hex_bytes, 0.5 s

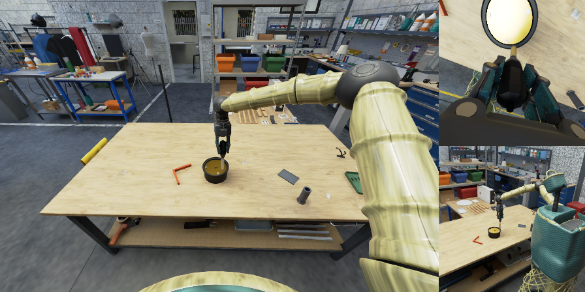R 19 523 648, 2 99 -15, 99 0 13, 33. Base. Camera 795, 0 61 79, 100 0 0

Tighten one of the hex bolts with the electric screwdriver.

9BD45885C800800800DD9800800800
